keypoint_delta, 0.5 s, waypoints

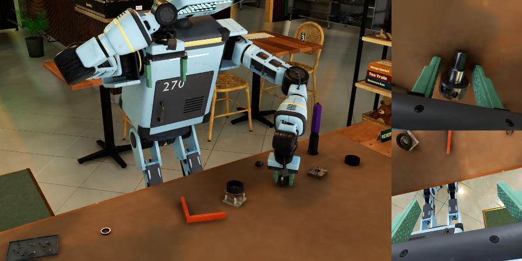R -95 414 1330, 0 100 0, -86 0 -52, 110. L 328 853 1452, 11 95 30, -94 0 35, 46. Camera 870, 0 40 91, 100 1 0

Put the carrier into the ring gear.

R500500500 L499500500544499484458499516
